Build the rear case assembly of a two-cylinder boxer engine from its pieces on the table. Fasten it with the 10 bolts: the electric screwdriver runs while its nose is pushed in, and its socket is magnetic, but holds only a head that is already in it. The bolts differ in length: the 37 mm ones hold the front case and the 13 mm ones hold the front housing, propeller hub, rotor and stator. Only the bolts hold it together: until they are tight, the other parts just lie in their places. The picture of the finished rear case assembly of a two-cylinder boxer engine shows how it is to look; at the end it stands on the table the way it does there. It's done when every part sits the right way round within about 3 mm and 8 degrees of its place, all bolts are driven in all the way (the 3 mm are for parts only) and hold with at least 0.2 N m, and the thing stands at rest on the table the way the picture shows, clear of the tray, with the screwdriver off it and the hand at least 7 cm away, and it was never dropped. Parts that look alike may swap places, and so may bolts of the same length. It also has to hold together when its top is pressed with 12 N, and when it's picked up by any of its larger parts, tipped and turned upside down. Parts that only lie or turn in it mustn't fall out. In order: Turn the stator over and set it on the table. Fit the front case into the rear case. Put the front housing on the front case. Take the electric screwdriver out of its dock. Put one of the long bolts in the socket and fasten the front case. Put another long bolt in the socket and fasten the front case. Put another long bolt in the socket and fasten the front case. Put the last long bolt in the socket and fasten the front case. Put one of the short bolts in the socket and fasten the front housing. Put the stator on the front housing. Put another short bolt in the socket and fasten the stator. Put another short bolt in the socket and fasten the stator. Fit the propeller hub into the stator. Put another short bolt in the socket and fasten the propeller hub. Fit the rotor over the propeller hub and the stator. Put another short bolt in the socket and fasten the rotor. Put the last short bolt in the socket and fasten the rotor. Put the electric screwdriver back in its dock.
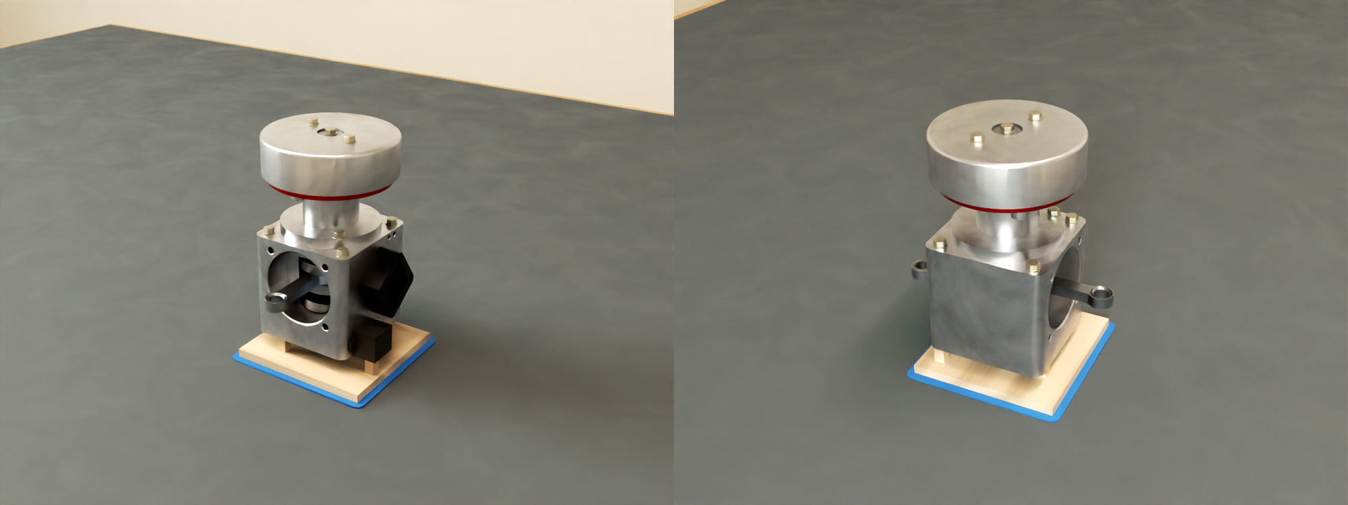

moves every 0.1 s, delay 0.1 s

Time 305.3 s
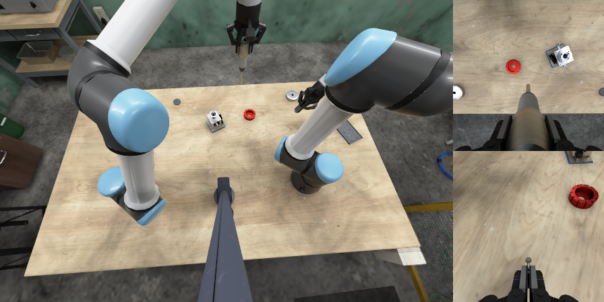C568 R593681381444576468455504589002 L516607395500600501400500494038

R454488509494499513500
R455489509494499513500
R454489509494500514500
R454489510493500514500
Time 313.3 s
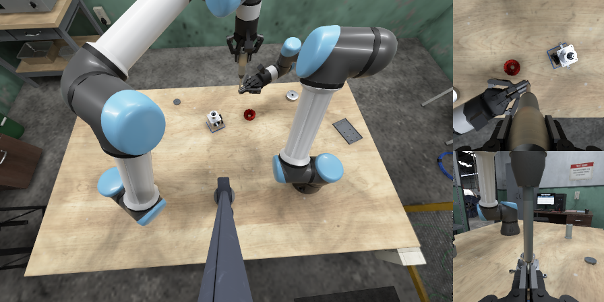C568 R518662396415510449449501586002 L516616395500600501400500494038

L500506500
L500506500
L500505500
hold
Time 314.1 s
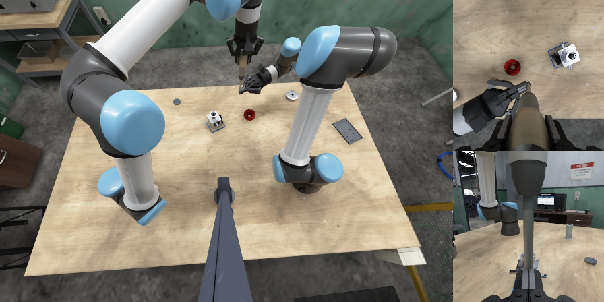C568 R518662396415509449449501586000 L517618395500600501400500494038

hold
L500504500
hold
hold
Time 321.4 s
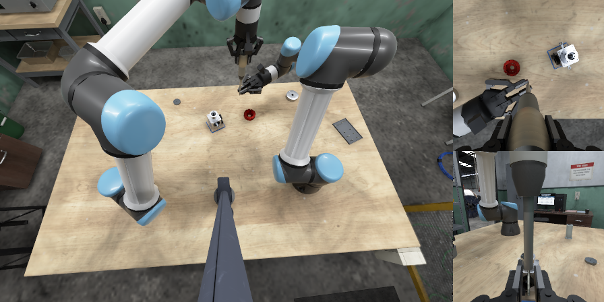C568 R518662396415509449449501586014 L516618395500600500400500494038

R504500502
R508499505
R512499508
R518499508500500499500 L498500499
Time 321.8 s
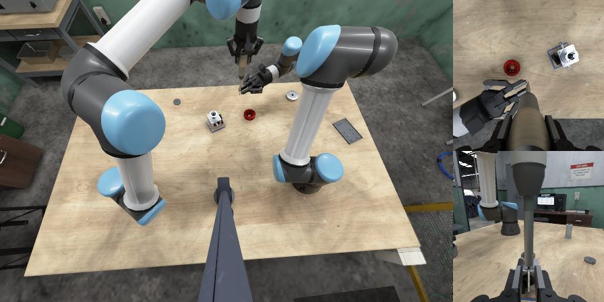C568 R520662397415509449449501586014 L516618395500600500400500494038

R525501506502500497500 L494501497
R532504502503500494500 L487502494
R538508497505500491500 L479504490
R542510494506501489503 L471506487
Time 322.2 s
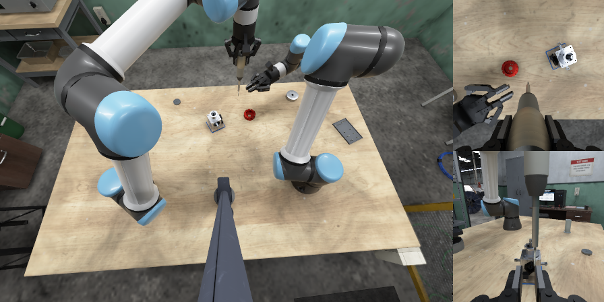C568 R531662399415514449449501586014 L513619394500600500400500494038

R544511491506501487500 L464507484
R544512490507501486495 L462506483
R544512490507501486500 L462504483
R545512490507500486500 L461504484
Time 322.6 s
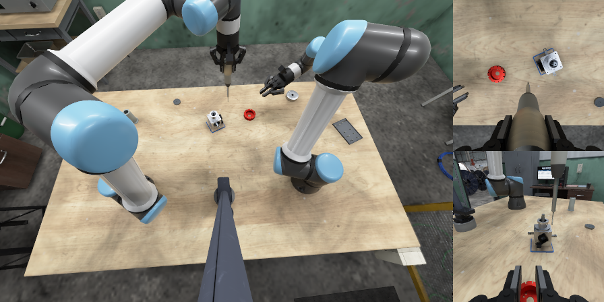C568 R550667396418533453451502587012 L499622387500600501400501494038

R546512490508500486500 L461506483
R545511490507501486500 L464509484
R545512490507501486500 L468513486
R545512490507500486503 L475515489
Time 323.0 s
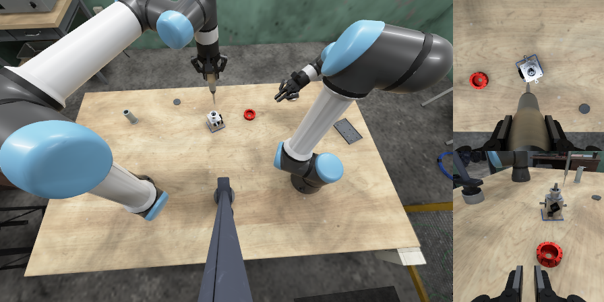C568 R570672391426553459453503588013 L482626380501600501400501494038

R545511490507500485503 L484515493
R545511490507500485495 L491513497
R545512491507501486500 L497510499
R544512490506501486500 L500504499
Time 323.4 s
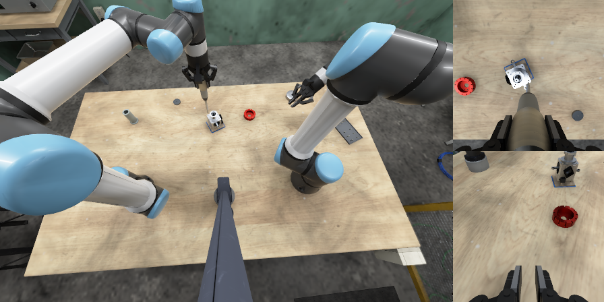C568 R590678387437570466455503589010 L474633377500600500400500494038

R545511490506500486500 L500501499
R547511490507500486500
R547511491507501486500
R547511491507501486500
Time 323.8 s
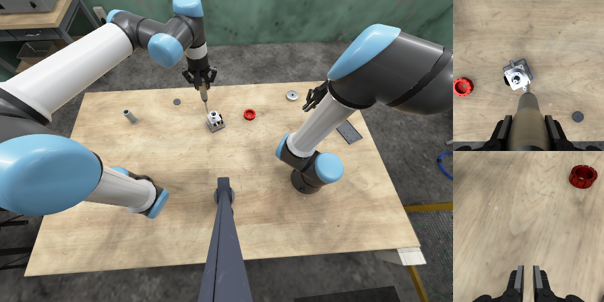C568 R610683382452584475457502590010 L474635376500600500400500494038

R545510491507500486500
R545510490507500486503
R546511490506501485500
R546511490506501485500
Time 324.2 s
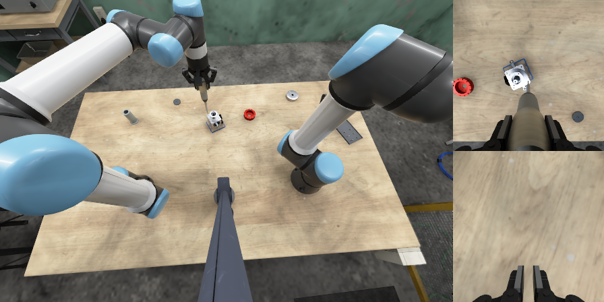C568 R630688378468594485459501591010 L474634376500600500400500494038

R546511490507501486496
R545511490507501486500
R541510491506501487500
R533508493505500489500
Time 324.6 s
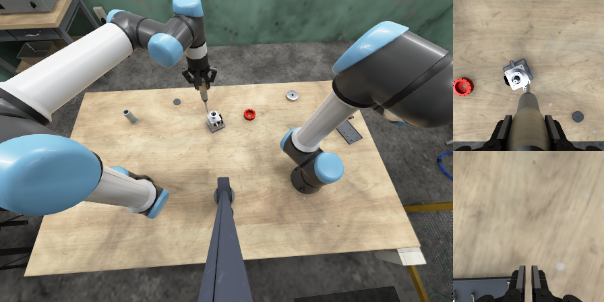C568 R651693374488599495461500592008 L474634376500600500400500494038

R523506495503500492500
R513503498502500495500
hold
R501500500
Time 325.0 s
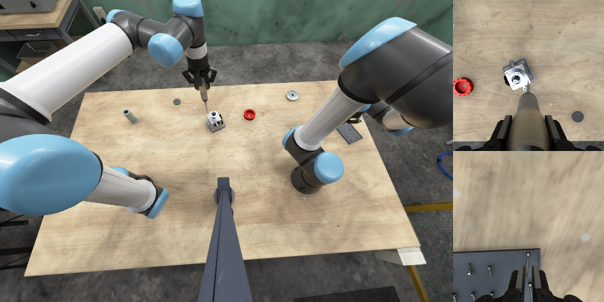C568 R661695371498600500461499592008 L474634376500600501400500494038

hold
hold
hold
hold
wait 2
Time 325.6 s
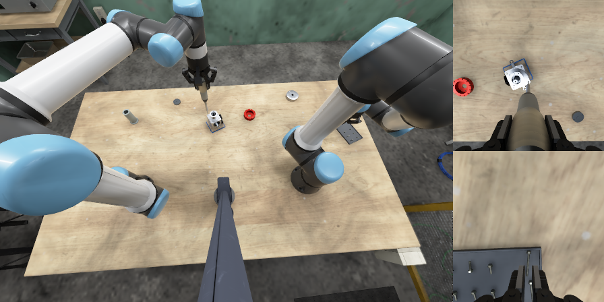C568 R662695371499600500461499592008 L474634376500600500400500494038

hold
hold
hold
hold
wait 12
